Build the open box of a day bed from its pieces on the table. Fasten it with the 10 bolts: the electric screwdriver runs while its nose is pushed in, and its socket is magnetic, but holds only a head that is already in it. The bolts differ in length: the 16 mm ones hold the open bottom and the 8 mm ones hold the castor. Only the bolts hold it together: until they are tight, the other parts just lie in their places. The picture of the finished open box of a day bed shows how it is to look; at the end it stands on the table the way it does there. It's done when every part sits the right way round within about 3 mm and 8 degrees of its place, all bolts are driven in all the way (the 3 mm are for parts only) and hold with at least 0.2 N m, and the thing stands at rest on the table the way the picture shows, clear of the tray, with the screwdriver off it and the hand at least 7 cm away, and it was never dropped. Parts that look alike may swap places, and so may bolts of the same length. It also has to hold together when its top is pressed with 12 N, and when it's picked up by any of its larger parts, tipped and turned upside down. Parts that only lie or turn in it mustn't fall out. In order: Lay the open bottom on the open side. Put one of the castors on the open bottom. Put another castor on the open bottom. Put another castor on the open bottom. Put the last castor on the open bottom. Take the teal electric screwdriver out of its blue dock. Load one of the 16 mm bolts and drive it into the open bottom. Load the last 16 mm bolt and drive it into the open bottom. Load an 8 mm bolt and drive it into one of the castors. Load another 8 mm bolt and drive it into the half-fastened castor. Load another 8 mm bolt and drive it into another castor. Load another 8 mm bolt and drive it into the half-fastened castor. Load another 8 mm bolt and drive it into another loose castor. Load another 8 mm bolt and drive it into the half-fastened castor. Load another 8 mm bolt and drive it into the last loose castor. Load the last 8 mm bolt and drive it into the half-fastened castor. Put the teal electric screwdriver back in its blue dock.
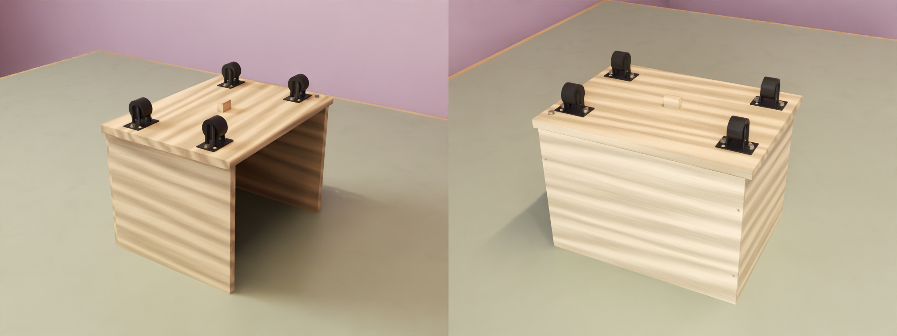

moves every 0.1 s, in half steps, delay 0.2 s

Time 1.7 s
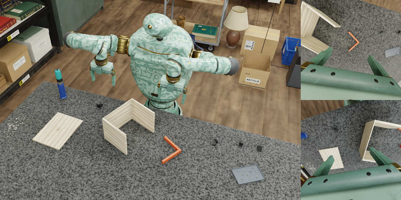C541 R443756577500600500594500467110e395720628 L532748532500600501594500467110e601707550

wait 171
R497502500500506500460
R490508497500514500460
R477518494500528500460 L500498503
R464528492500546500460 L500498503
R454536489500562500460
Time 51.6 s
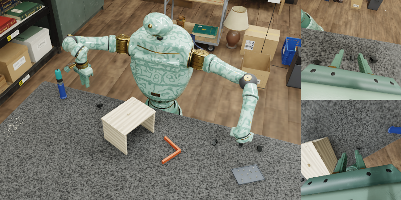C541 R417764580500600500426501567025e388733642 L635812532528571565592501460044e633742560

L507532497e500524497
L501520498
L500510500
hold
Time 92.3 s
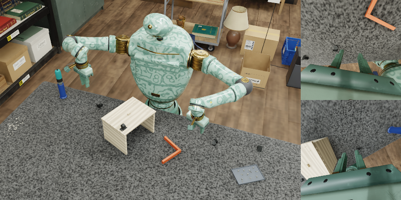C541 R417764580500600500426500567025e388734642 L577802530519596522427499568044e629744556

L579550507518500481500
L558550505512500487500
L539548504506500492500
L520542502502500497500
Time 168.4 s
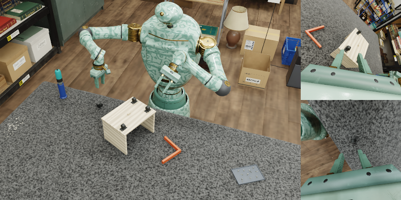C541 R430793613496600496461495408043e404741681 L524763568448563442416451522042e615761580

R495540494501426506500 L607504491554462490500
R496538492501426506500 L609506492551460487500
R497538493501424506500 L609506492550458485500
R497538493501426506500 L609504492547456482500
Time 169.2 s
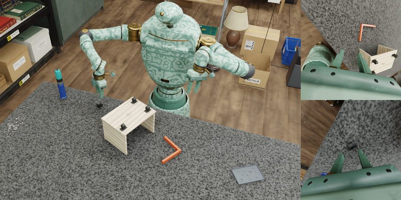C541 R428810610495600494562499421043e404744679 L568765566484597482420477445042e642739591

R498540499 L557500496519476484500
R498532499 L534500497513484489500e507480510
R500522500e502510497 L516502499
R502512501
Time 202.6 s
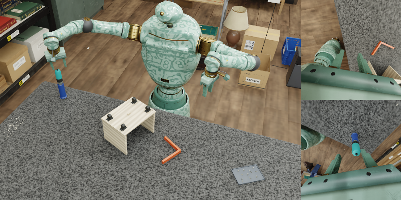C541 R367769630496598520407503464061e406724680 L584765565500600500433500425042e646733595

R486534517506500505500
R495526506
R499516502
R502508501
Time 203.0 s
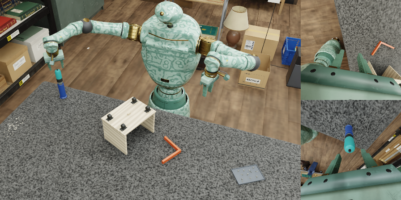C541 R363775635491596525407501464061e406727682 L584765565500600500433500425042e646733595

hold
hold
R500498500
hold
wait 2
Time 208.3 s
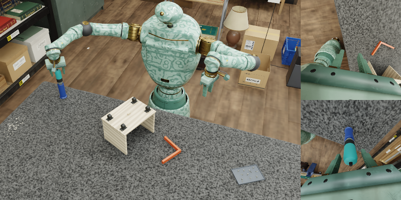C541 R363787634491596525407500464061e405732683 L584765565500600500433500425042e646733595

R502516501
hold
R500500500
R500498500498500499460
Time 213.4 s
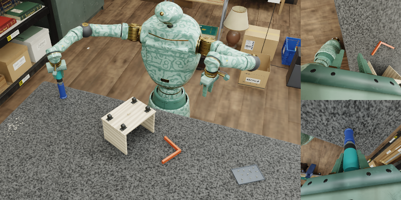C541 R363791634491597524407500464037e404734683 L584765565500600500433500425042e646733595

R501434498
R500430500
R500426500
R502426501
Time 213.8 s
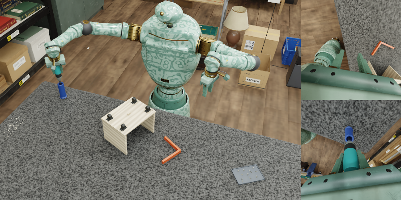C541 R363778634491597524407500464037e405729683 L584765565500600500434500425042e646733595

R506426499
R510424497500498500500
R520420492500494500500
R534418487500490500500
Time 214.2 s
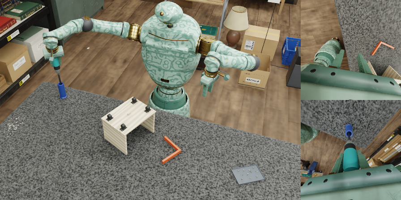C541 R364763634491597524407500464037e407721681 L584765565500600500433500425042e646733595

R550416482500486500500
R561416477498482499500
R572424475498480499500
R579430473498478499500 L502498501
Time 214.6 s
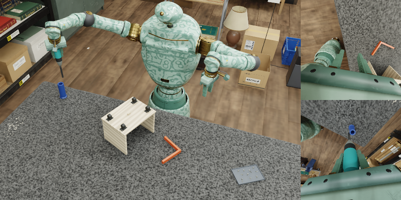C541 R371749631489597523410500456037e410714680 L584765565500600500433500425042e646733595

R585442470498478499500
R592452468498480499500
R599466465498480499500
R602476465500480497500
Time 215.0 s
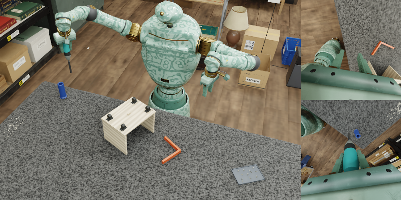C541 R390734624486597519419500442037e416703680 L584765565500600500433500425042e646733595

R603484463500480497500
R603490463498480499500
R605496464500478500500
R606498463500478500500
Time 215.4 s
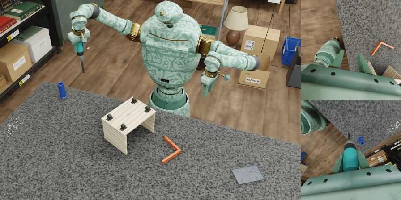C541 R411731616484597516428500431037e419699676 L584765565500600500433500425042e646733595

R603498463498480499500
R602498465498480499500
R605498464500478500500
R605500464500478500500
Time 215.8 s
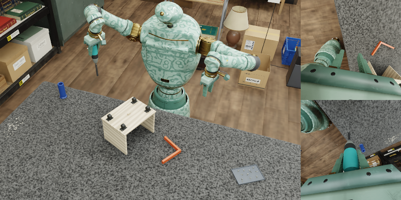C541 R433731609481597514439499420037e424697668 L584765565500600500433500425042e646733595

R603500463500480500500
R604498461498480499500
R607498461498480499500
R606500463500478500500
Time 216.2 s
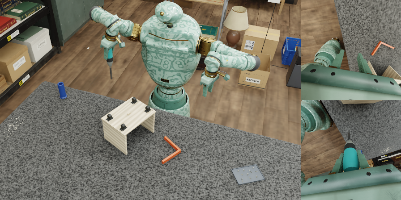C541 R454731601479597511452499412037e432695656 L584765565500600500433500425042e646733595

R604500461500478500500
R604500461500478500500
R603498463500480500500e577502447
R605496464500480500500
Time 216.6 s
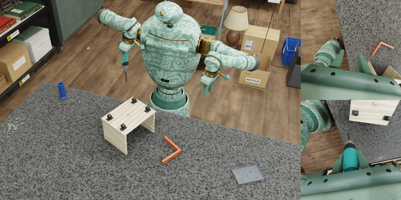C541 R475731593477597508466500406037e446694645 L584765565500600500433500425042e646733595

R598498467499480502500
R588498470499482502500
R568498477500486500500
R546498484500490500500
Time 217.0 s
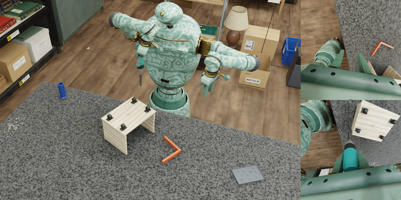C541 R496731586474597505479500402037e464694637 L584765565500600500433500425042e646733595

R523498492
hold
R502498501
hold
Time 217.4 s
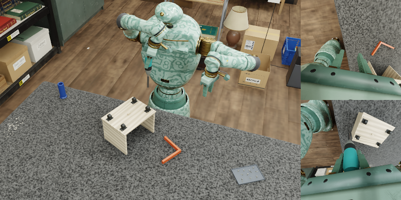C541 R502731583474597504484500401037e471694635 L584765565500600500433500425042e646733595

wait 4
B501501500
B504504500
B507508500
B511512500
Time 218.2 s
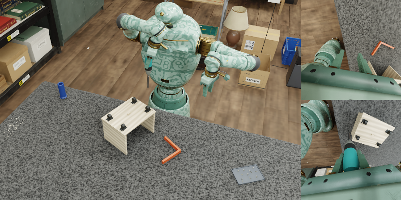C541 R502731583474597504484500401037e471694634 L585765565500600500433500425042e646733594

B514516500
B516519500
B519522500
B521524500
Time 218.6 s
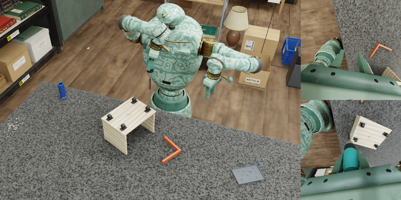C541 R506731576474597504484500401037e475694627 L588765558500600500434500425042e650733587

B522525500
B523526500
B524527501
B525528501
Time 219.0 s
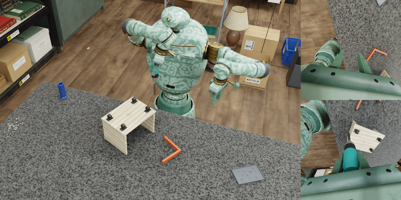C541 R512731564474597504484500401037e482694614 L595765546500600500434500425042e657733575

B524527500
B523526500
B521525500
B519522500
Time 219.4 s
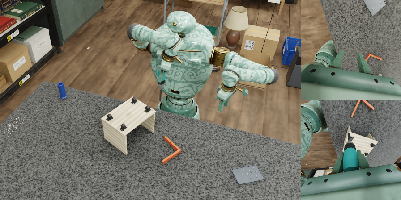C541 R520731551474597504484500401037e489694601 L602765533500600500434500425042e664733562

B517520500
B515517500
B512513500
B509509500
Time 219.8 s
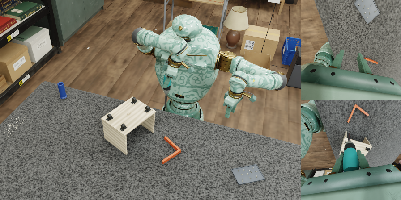C541 R526731541474597504484500401037e495694591 L608765523500600500434500425042e670733552

B505506500
hold
hold
hold
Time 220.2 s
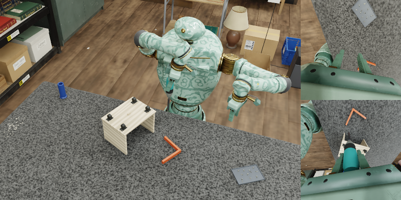C541 R528731536474597504484500401037e497694588 L610765519500600500434500425042e672733549

hold
hold
hold
hold
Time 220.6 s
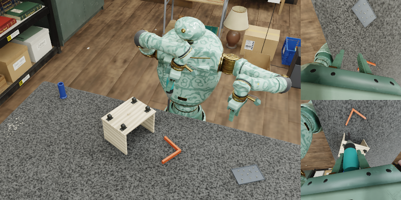C541 R528731537474597504484500401037e497694588 L611765519500600500434500425042e672733549

hold
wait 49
L502500501500500500468
L505508496500498500500
L511520491500494500500
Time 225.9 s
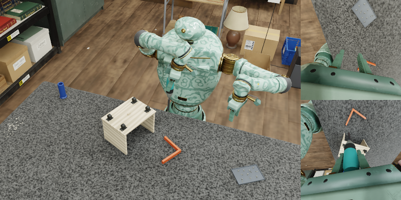C541 R528731537474597504484500401037e497694588 L611765519500600500434500425038e672733549

L523536482500490500500
L531552473500486500500
L539564466500482500500
L541572463498480499500
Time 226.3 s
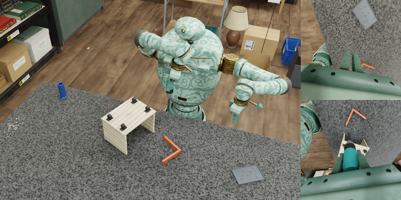C541 R528731537474597504484500401037e497694588 L615773515500600501439500421009e674738550

L542574462497480500500
L544574460497480500500
L544574460498480499500
L542572462498480499500
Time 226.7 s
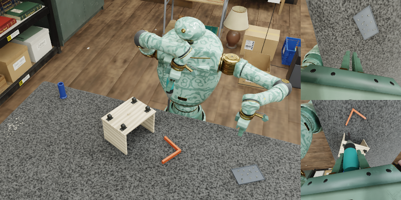C541 R528731537474597504484500401037e497694588 L624788506500600500451500413009e677745553

L539568466497482500500
L535558471497484500500
L528544478498488499500
L518528486498492499500
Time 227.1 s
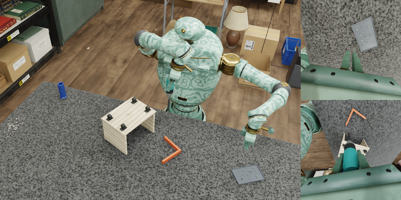C541 R528731537474597504484500401037e497694588 L632803499500600500463500407009e678750554

L509514494
L503502500499498502500
hold
L499498502
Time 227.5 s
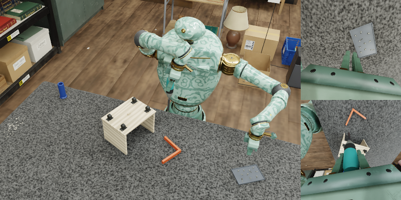C541 R528731537474597504484500401037e497694588 L635807497500600500467500406009e678751555

hold
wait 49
L500500500500494500500
L501502498500482500500
L503506492500460500500
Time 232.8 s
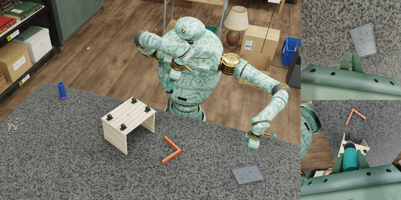C541 R528731537474597504484500401037e497694588 L634807497500600500468500405009e678751555

L505510489500438500500
L506514485500420500500
L507516483500406500500
L507516483500400500500
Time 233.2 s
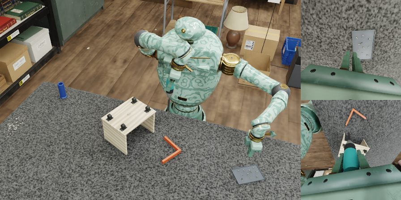C541 R528731537474597504484500401037e497694588 L635809495500600500509500400009e677751553

L507516483498398499500
L507516483498398499500
L507516483500398500500e491494491
L506516485499398502500
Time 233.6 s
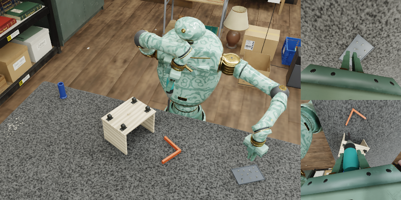C541 R528731537474597504484500401037e497694588 L637813491501600500574499433009e675752552

L507516483500396500500
L508520486500398500500
L506520485500400500500
L507522487498414499500
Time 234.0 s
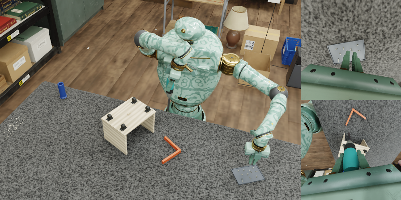C541 R528731537474597504484500401037e497694588 L638817487500600501600500501009e673751549

L505526489498430499500
L506530492499454502500
L504534495499476502500
L502530497500490500500
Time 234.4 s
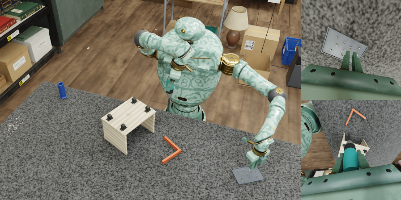C541 R528731537474597504484500401037e497694588 L639823484500600501586500551009e671753548

L500520500
L500510500498500499500
hold
L499500502
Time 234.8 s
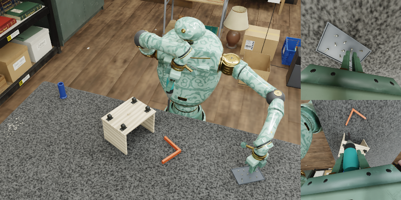C541 R528731537474597504484500401037e497694588 L640828484500600501584499555009e670755547

hold
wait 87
L502500501
L502502501500502500500
L499506502500504500500
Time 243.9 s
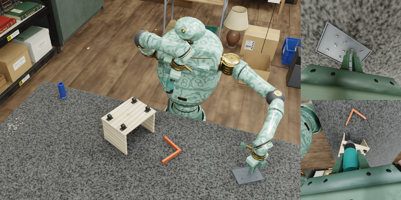C541 R528731537474597504484500401037e497694588 L640828484500600500584500554009e670755547

L499510502500504500500
L499510502500504500500
L502506501500504500500
L502502501
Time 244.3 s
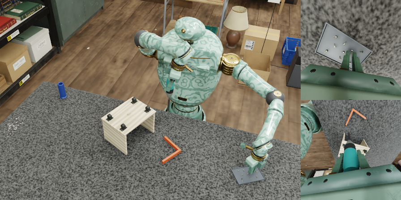C541 R528731537474597504484500401037e497694588 L640830484500600501585499552009e669756547

hold
hold
L500500500500500500491
hold
hold
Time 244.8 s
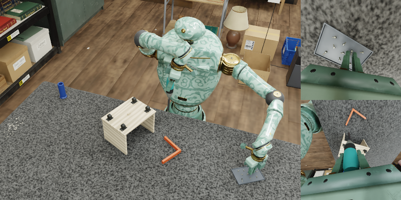C541 R528731537474597504484500401037e497694588 L639831484500600501586500551009e669756547

hold
hold
hold
hold
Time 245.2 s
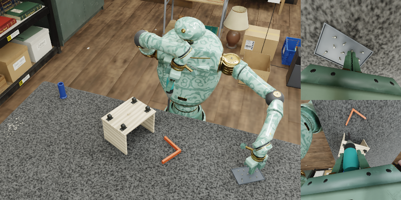C541 R528731537474597504484500401037e497694588 L639831484500600501586500551001e669756547

hold
hold
hold
hold
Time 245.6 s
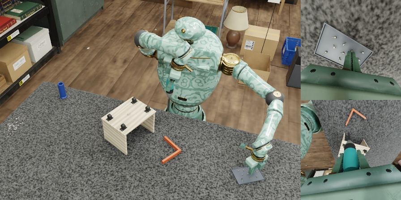C541 R528731537474597504484500401037e497694588 L639831484500600501586500551001e669756547

hold
hold
hold
hold
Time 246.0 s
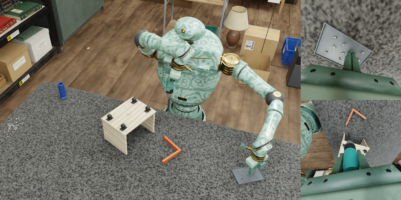C541 R528731537474597504484500401037e497694588 L639831484500600501586500551001e669756547

hold
hold
hold
hold
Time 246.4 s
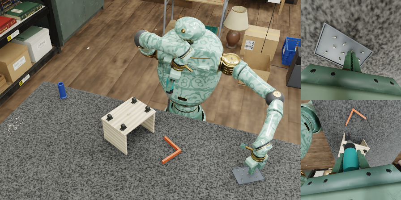C541 R528731537474597504484500401037e497694588 L639831484500600501586499551002e669756547

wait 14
L500496503
L499488502
L500476500
L499460502
L500450503
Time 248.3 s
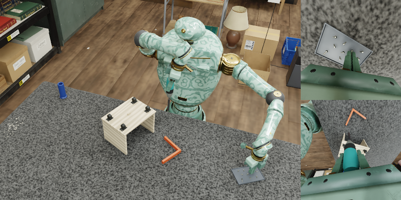C541 R528731537474597504484500401037e497694588 L639829484500600501586500551002e669756547

L500446503
L502454501
L500466500
L500480500
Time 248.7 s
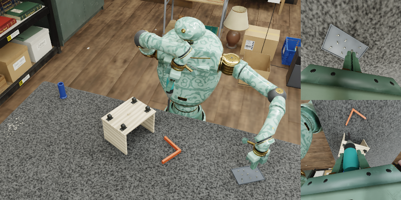C541 R528731537474597504484500401037e497694588 L640818484500600500586500551002e671752548

L499492502
hold
hold
hold
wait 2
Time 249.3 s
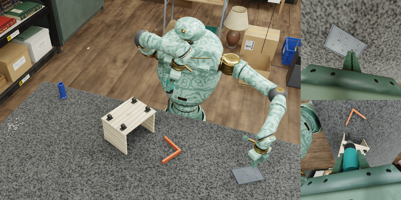C541 R528731537474597504484500401037e497694588 L639816484500600501586500551002e671751548

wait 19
R500498503 L498496503
R498508503 L487494508502498504500
R496518505 L471492516505496511500
R495526504 L447488526510492517500e497492498
R495530504 L427486536515490523500
R496526505 L411480545519488528500
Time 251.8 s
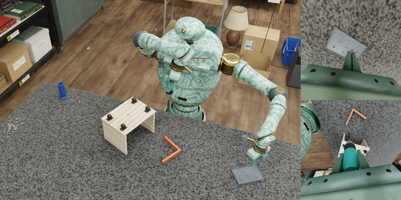C541 R528734537474597504484500401037e494696587 L635815486495600503585502553002e671750548

R498518503 L402480550521488532500
R499508502 L399476551523488534500
R500504503 L399476551525486533500
L399474551527486531500
